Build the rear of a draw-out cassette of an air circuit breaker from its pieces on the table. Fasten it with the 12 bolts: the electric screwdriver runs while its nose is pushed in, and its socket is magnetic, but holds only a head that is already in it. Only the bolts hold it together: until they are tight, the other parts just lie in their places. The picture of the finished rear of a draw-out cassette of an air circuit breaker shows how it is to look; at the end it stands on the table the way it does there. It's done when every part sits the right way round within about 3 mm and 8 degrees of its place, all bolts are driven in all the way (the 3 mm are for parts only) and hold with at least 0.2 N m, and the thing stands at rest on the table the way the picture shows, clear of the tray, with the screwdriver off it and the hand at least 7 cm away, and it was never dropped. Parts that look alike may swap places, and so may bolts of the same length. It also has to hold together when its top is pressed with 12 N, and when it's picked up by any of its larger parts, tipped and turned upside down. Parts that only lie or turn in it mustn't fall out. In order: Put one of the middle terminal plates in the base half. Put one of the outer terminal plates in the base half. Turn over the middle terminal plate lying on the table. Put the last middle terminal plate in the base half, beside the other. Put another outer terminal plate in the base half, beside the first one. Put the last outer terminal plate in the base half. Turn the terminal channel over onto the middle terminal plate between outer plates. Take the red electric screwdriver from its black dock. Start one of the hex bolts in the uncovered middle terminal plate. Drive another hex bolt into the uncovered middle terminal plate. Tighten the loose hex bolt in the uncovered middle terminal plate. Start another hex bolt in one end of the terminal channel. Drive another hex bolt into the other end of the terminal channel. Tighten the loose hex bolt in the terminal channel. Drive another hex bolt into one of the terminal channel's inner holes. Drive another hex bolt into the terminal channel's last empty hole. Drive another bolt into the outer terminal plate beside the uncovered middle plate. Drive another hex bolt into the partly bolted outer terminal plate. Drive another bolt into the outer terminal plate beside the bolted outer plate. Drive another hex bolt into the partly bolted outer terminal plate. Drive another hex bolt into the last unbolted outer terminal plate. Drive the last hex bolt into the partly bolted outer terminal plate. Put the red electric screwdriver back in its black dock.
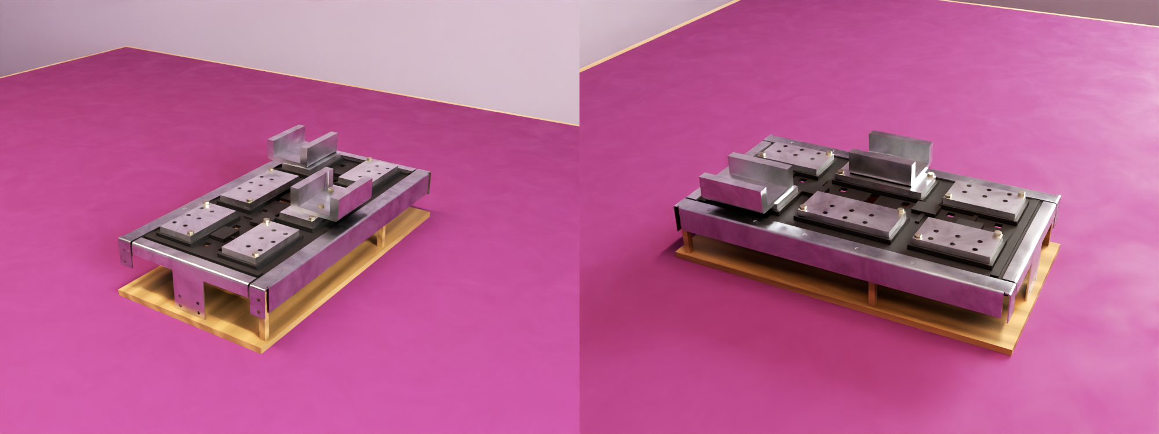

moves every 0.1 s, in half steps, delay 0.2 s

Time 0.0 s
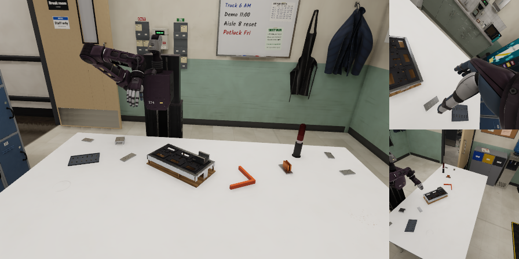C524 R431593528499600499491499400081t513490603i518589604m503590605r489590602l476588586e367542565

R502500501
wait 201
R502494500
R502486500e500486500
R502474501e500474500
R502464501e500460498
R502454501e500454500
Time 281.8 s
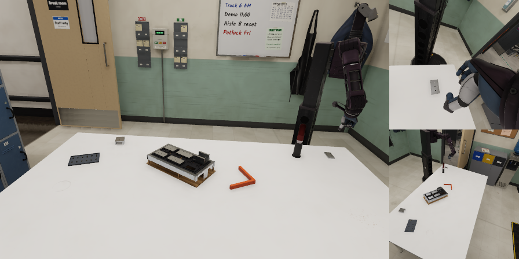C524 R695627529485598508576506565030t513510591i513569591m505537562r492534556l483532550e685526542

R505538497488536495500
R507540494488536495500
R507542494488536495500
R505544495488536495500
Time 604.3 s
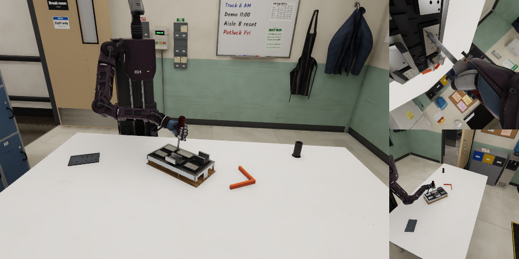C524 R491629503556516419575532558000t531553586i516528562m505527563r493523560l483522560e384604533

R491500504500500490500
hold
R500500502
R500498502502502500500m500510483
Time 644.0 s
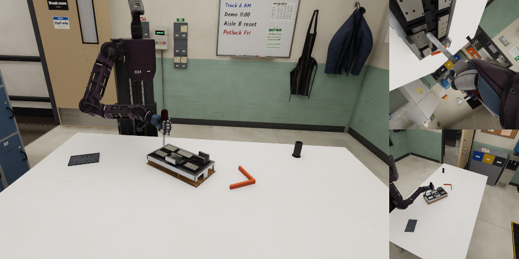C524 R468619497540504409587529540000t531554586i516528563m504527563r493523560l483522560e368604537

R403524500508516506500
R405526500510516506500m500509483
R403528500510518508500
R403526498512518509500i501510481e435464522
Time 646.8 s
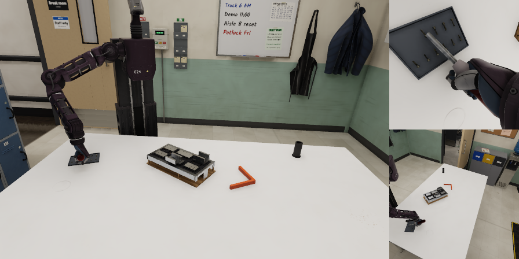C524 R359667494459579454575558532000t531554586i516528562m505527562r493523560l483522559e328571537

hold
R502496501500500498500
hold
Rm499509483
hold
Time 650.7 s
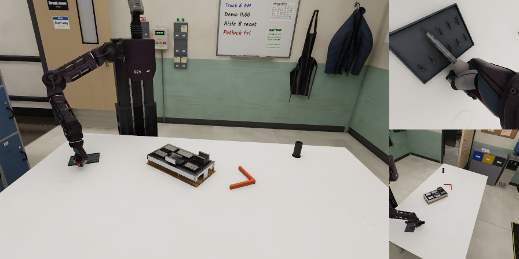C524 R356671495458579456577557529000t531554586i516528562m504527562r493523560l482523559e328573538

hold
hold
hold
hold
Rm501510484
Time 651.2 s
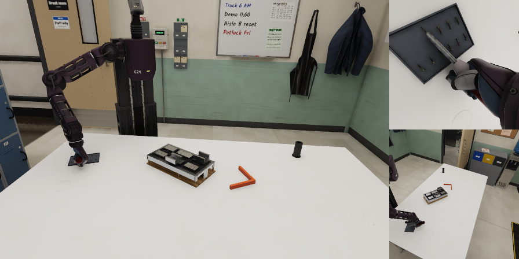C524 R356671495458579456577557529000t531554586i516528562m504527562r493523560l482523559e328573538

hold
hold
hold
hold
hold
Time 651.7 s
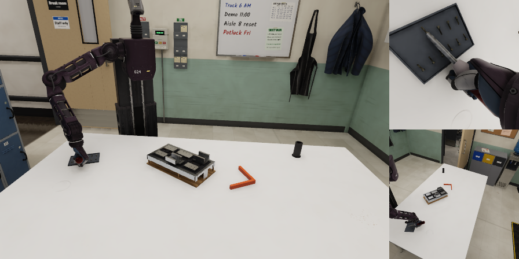C524 R356671495458579456577557529000t531554586i516528562m505527562r493523560l482523559e328573538

hold
Rm500509483
hold
hold
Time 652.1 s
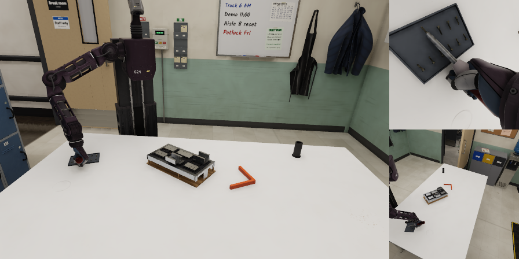C524 R356671495458579456577557529000t531554586i516528562m505527562r493523560l482523559e328573538

hold
Rm499510484
R502498501
R500498502
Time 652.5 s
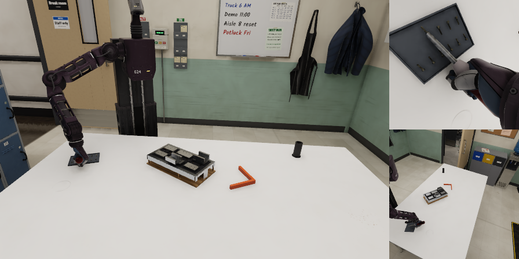C524 R356671495458579456577557529000t531554586i516528562m505527562r493523560l482523559e328573538

R493498504498506499500
R487498505498510500500r499512483
R489498505498508500500
hold
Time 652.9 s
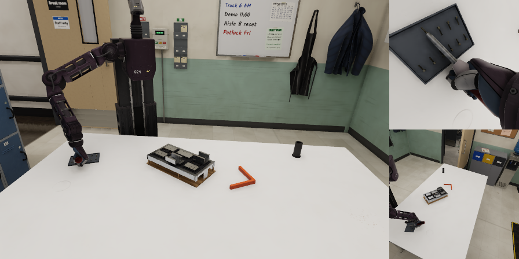C524 R355671495457580457578557527000t531554586i516528562m504527562r493523560l482523559e328572538

Rm500509483l499512480
hold
hold
hold
hold
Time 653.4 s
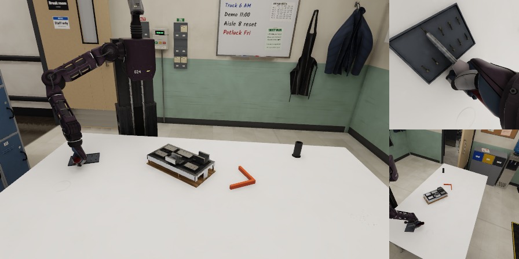C524 R354671496456579458578557525000t531554586i516528562m504527562r493523560l483523559e327572538

Rr499511482
hold
Rm501509483
hold
hold
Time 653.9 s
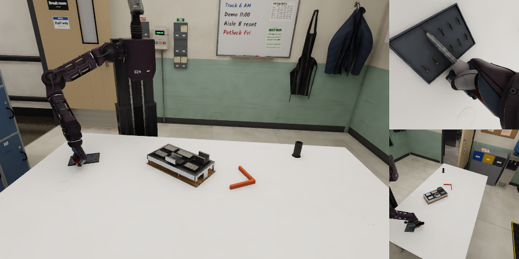C524 R354671496456579458578557525000t531554586i516528562m504527562r493523560l483523559e327572538

hold
hold
hold
Rl498512480
Rm500509483
hold
hold
hold
hold
Rm499509483
Rr498511482
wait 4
R504496499
R505496497
R505494495m500510483r499511481
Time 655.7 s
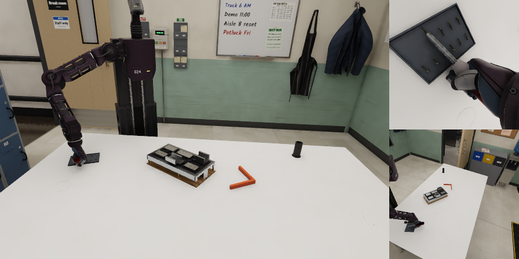C524 R354671496456579458578557525000t531554586i516528562m504527562r492523560l482523559e327572538

R505494497499502502500
R502494500496504511500
R502494501494504520500
R500496502495504522500m501510483
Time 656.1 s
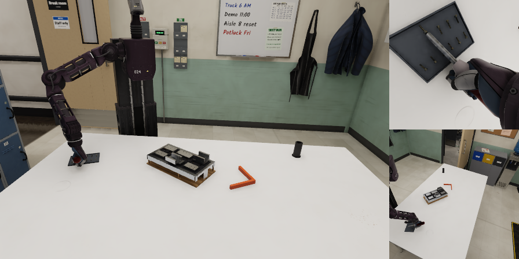C524 R355670495455579457578558524000t531554586i516528562m504527562r493523560l482522559e328572538

R502496501495504522500
R500494502495504522500
R502494501494504520500i502510481
hold
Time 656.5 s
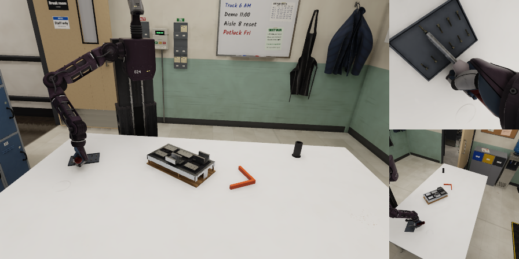C524 R354670495444570456570569520000t531554586i516528562m505527562r493523560l482522559e329575538

Rr499512482
hold
Rm500510484
hold
hold
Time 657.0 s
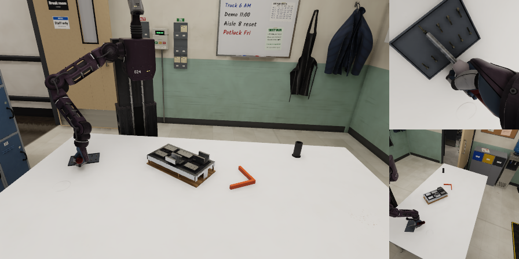C524 R354669495437564456564575517000t531554586i516528562m504527562r493523560l482523559e331577538

hold
Rm499509484
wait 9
Rm500510483
hold
hold
hold
hold
hold
hold
hold
Rm501510484
R507498504501494498500
R510500506503490495500
R506500507
R502500508500498500500
R498500509499500502500
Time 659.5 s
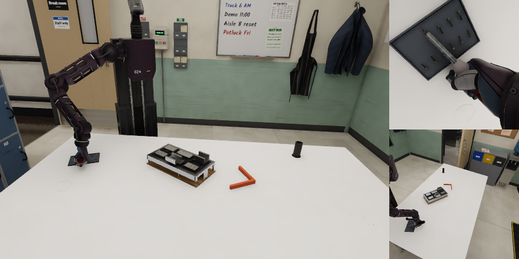C524 R355669495440565454564574521000t531554586i516528562m505527562r493523560l482523559e331577538

R498500509499500502500m500509483
R497498507499502504500
R499498504497502505500
R502500500m499510484
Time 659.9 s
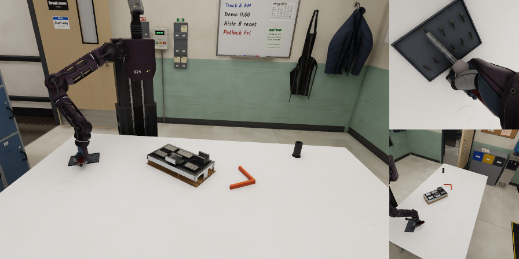C524 R354669496439564453563575520000t531554586i516528562m505527562r493523560l482523559e330577538

R504500499499502502500
R501500498498504509500
R500500498497506513500
R498500500497504513500
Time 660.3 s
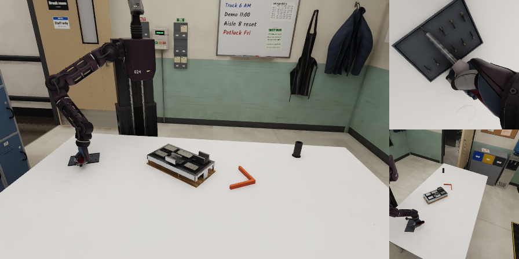C524 R354670496436562454561577519000t531554586i516528562m504527562r493523560l482523559e331578538

R500500502498502511500
R499498504497502507500
R499498504495502505500
R502498501497502503500
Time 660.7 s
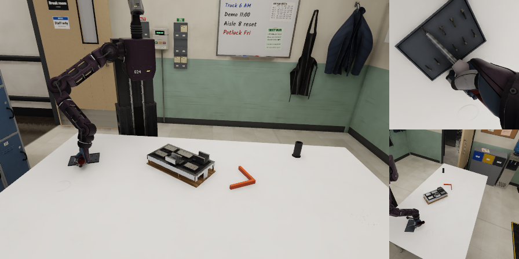C524 R353670496430555455554582517000t531554586i516528562m504527562r493523560l482523559e333580538

R504500499499502502500m500510484
R501500498497502507500
R500498500495504514500
R498498500497504515500
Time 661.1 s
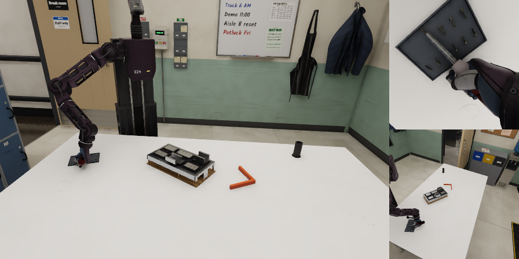C524 R353670496428553456552584516000t531554586i516528562m504527562r493523560l482523559e334581537

R500500502498504511500
R499498502497502507500l499512480
R501498504495502505500
R502498501
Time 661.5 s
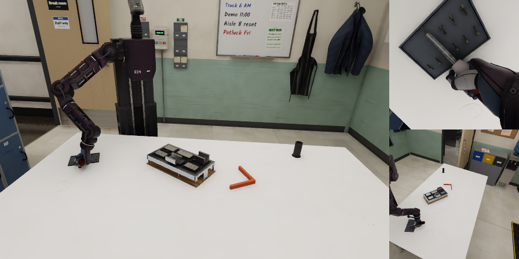C524 R352670496422546457544589514000t531554586i516528562m504527562r493523560l482523559e337584537

R504500499497502503500m501510484
R502498500496502507500
R500496500493504512500i502510482
R499496502492504510500
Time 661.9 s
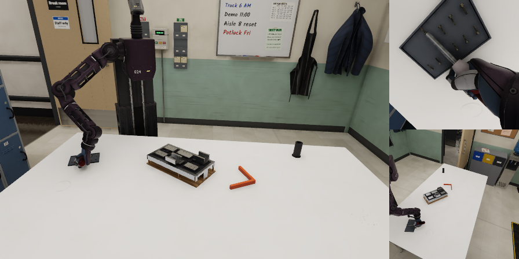C524 R352669496420543458542590512000t531554586i516528562m505527562r493523560l483523559e338585537

R499498504494504508500
R499500504495502505500m500510484
R499500504495502505500
R500498502
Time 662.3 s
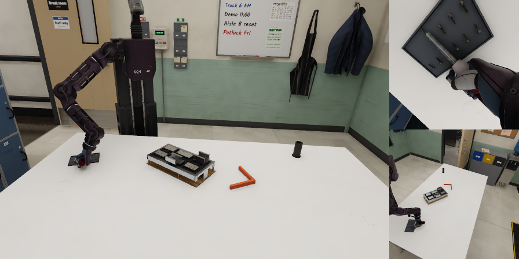C524 R352669496416535459535593508000t531554586i516528562m505527562r493523560l483523559e339587537

R502500500495500503500
R502500500494502510500l498512481
R502498500493504514500
R500498502493504512500m499510484
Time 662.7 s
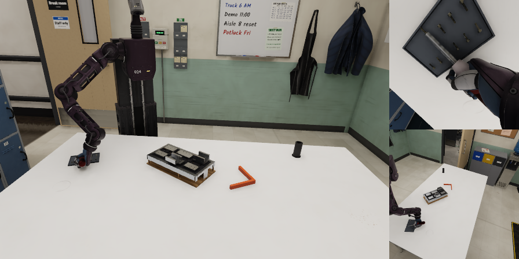C524 R352668496415532459532594507000t531554586i516528562m505527562r493523560l483523559e340588537

R500498502494502508500
R499498504493502506500
R499498504493502506500
R499498504493502506500
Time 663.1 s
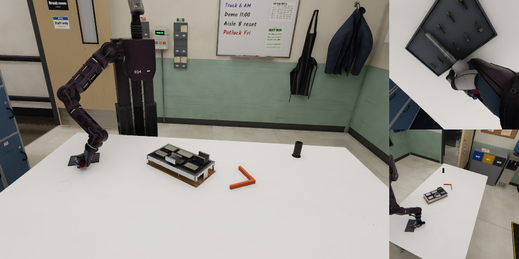C524 R351668497412524460525597505000t531554586i516528562m504527562r493523560l482523559e343590536

R499498504493502506500
Rl499512480
Rm500510484
hold
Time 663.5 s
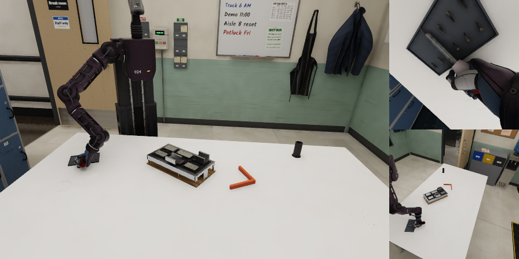C524 R351667497410520461520598502000t531554586i516528562m504527562r493523560l482523559e345588532

hold
Re508486482
hold
Rm501510484
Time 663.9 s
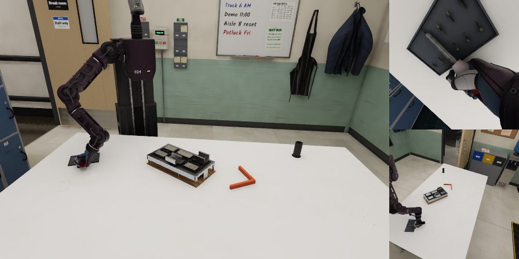C524 R351667497410520461520598502000t531554586i516528562m504527562r493523560l482523559e346588531

hold
hold
hold
hold
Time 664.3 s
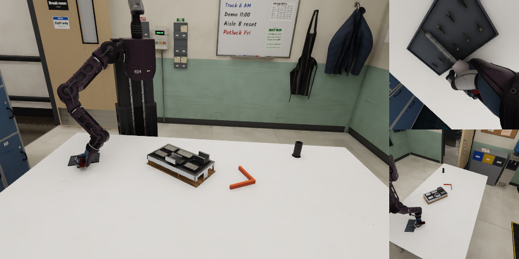C524 R351667497410520461520598502000t531554586i516528562m505527562r493523560l482523559e347586529

hold
hold
Rm500510484
hold
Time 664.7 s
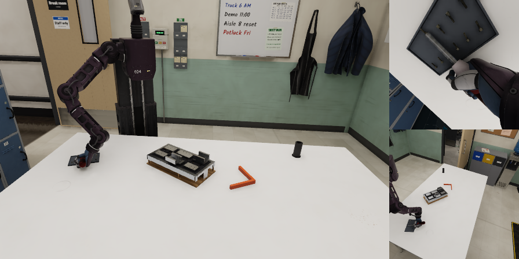C524 R351667497410520461520598502000t531554586i516528562m505527562r493523560l482523559e347586529

Rl498511480
hold
hold
Ri501510482
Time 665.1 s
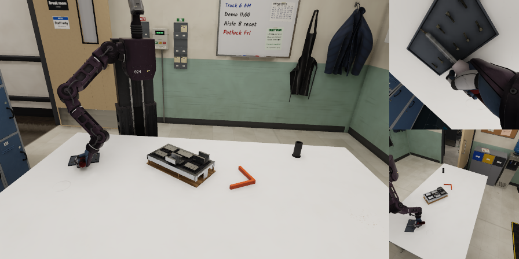C524 R351667497410520461520598502000t531554586i516528562m505527562r493523560l482523559e347586529

hold
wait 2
R502496500r499512483l499512479e503496493
R503488497494500501500m499510484e506484482
R503484495i502510482e507480478
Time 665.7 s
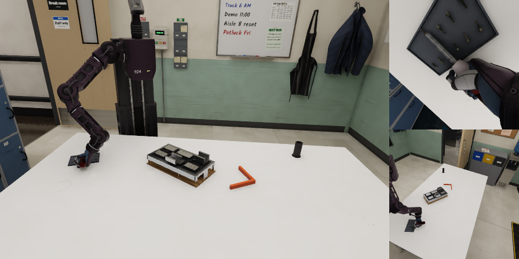C524 R351667497410520462520598502000t531554586i516528562m505527562r493523560l482523559e347586529

R503486497
R507492503e504490489
R510494506498500499500m500510484e509492488
R511496510
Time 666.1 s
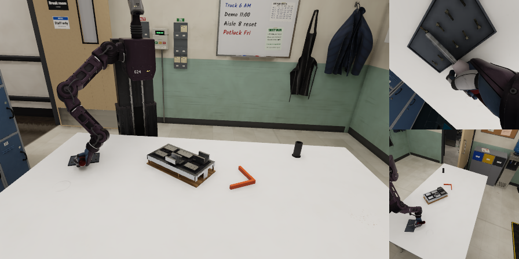C524 R351665496410518461519598500000t531554586i516528562m504527562r493523560l482523559e348583526

R511498510e510494489
R505502511
R500502510e506496492
R496502509
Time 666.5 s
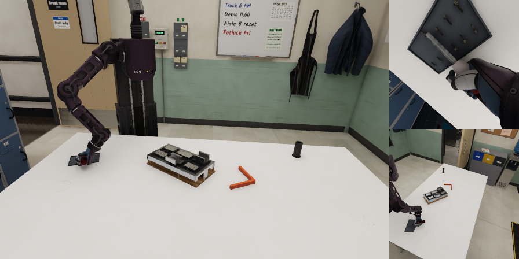C524 R353665498410518461520598499000t531554586i516528562m504527562r493523560l482523559e350581524

R495500503e504494493
R494498499
R495496497
R499496496e504492491
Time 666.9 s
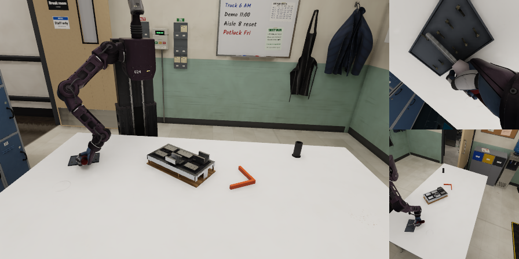C524 R352666499410517461519598499000t531554586i516528562m504527562r493523560l482523559e351580523

R503496495m501510484
R507496494
R504496493
R490496492500510500500
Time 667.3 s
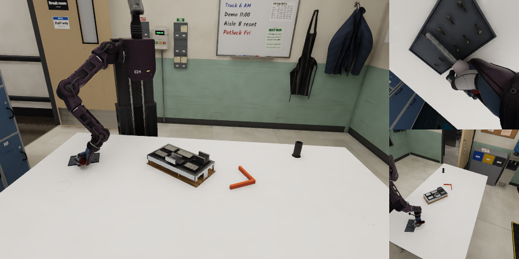C524 R352665498410518461520598499000t531554586i516528562m505527562r493523560l482523559e352579521

R471498490500522500500m500510484
R470498493500522500500
R485498495i502510481
R498498500r498511482
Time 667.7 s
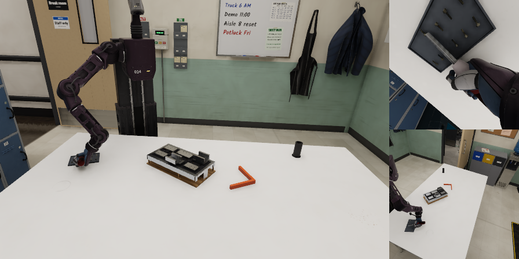C524 R349665496407517467519598498000t531554586i516528562m505527562r493523560l482523559e352579521

hold
hold
hold
hold
Rm499510484
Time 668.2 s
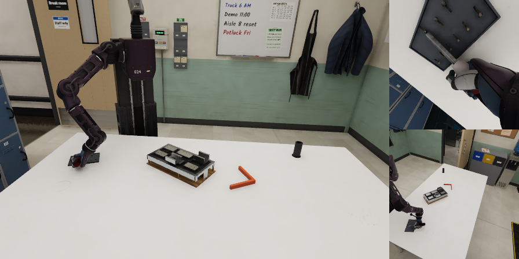C524 R347665495406517472519598497000t531554586i516528562m505527562r492523560l482523559e352579521

hold
R502498501500500498500l499512480
hold
hold
hold
Rm500510484
Rr499512483
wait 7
Rm501510484
R502498501500498500500
R509498504500490500500l498512480
R516498506498482500500
R512500507498484499500
R504502507501492494500
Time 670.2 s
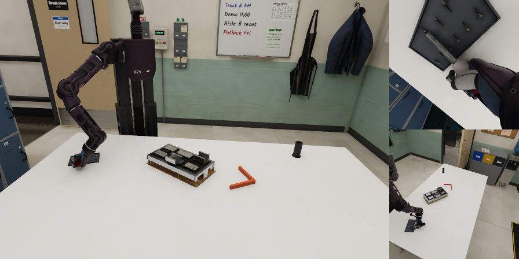C524 R348665495406517469519598497000t531554586i516528562m505527562r493523560l483523559e352579521

R499502506503498493500m500510485
R499502504503498493500
R502500501
R502500500501500496500
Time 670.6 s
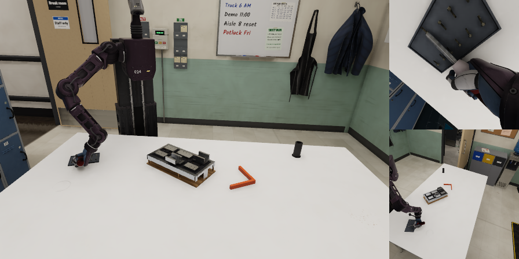C524 R349666496409519462521598499000t531554586i516528562m505527562r493523560l482523559e350578521

R503500497502498491500m499510484l499512480
R502500500503496485500
R502502501503496485500
R501502504502498489500
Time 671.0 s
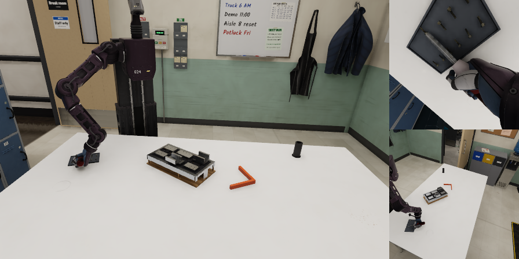C524 R350667496410523462525597500000t531554586i516528562m505527562r493523560l482523559e349578522

R501502504502498491500
R501502504503498493500i503510482
R502500501501498494500r499512482
R503498497m500510484
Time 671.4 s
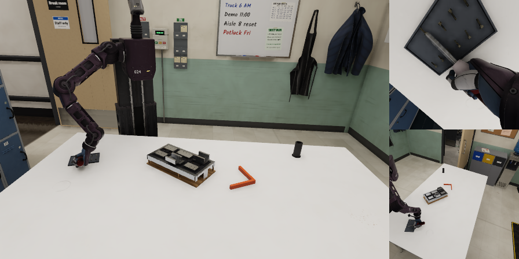C524 R350667496413531461532595503000t531554586i516528562m504527562r493523560l482523559e347576522

R503500497501498494500
R504502499503496487500
R502502501503496485500
R501498504499496488500
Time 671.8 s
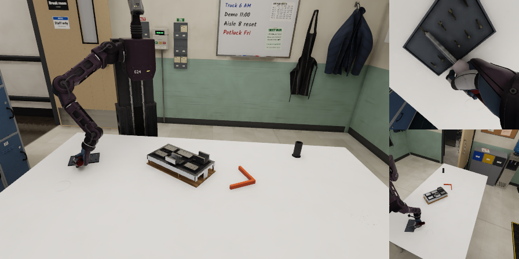C524 R350668496415534460535593505000t531554586i517528562m504527562r493523560l483523559e346575523

R501498504498498492500i502510482
R501500504500498492500
R502500501
R501498498
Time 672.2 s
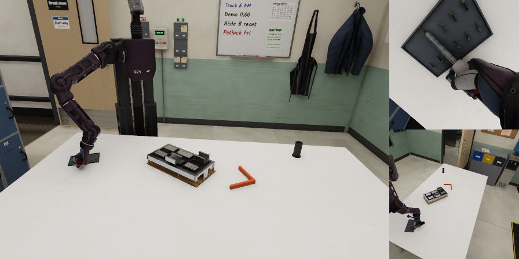C524 R351668496419541459542590507000t531554586i517528562m504527562r493523560l483523559e343573524

R503500497498498492500
R506500499501496485500m501510484
R502500501501494485500
R500500502500496490500
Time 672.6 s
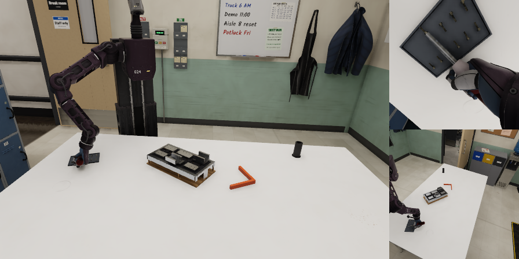C524 R351669496421545458546589509000t531554586i517528562m504527562r493523560l483523559e342572524

R501498504500498492500t498508495
R501498504498498492500i501510481l498512480
R502498501497498495500
R504498499497498497500m500510484
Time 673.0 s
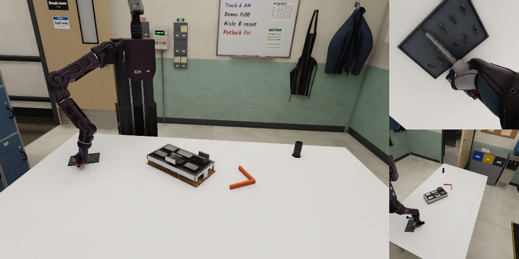C524 R351669496426552457552584512000t531555586i517528562m505527562r493523560l483523559e339571525

R503500497500498492500
R504500499501496485500
R502500501501496485500m499510484
R503500503500496490500
